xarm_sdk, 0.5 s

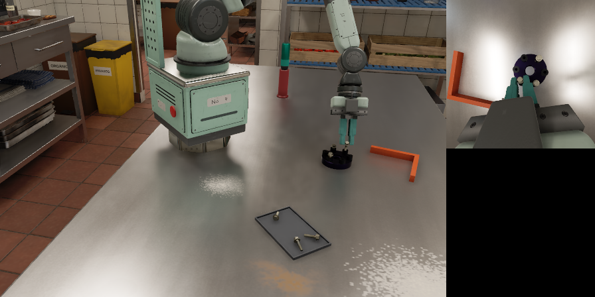R 292 -337 818, -27 -34 -90, -78 63 0, 13. Camera -540 -1012 1318, 47 76 -46, 85 -53 0
arm.set_servo_cartesian([291.7, -336.6, 818.0, -179.8, -25.5, -129.1])
arm.set_gripper_position(121)

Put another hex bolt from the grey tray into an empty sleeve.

arm.set_servo_cartesian([293.7, -333.5, 813.3, -179.9, -37.0, -129.1])
arm.set_gripper_position(4)
